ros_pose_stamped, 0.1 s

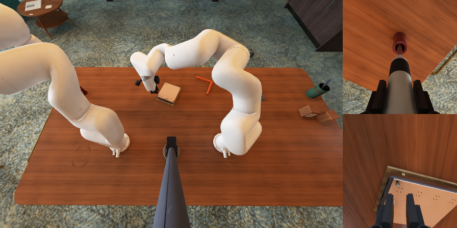R 400 111 98, 1 -21 -98, 100 -8 3, 15. L 438 674 279, 0 0 -100, -53 85 0, 31. Camera -100 0 786, 42 0 -91, 0 -100 0
right_pose: {position: {x: 0.4000, y: 0.1111, z: 0.0977}, orientation: {x: 0.732, y: 0.672, z: -0.070, w: 0.082}}
right_gripper: {position: 0.0150}
left_pose: {position: {x: 0.4376, y: 0.6739, z: 0.2790}, orientation: {x: -0.276, y: 0.961, z: 0.000, w: 0.002}}
left_gripper: {position: 0.0312}

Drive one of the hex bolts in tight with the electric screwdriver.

right_pose: {position: {x: 0.3993, y: 0.0822, z: 0.1186}, orientation: {x: 0.759, y: 0.649, z: 0.037, w: 0.016}}
right_gripper: {position: 0.0100}
left_pose: {position: {x: 0.4404, y: 0.6612, z: 0.3283}, orientation: {x: -0.277, y: 0.961, z: -0.001, w: 0.001}}
left_gripper: {position: 0.0000}
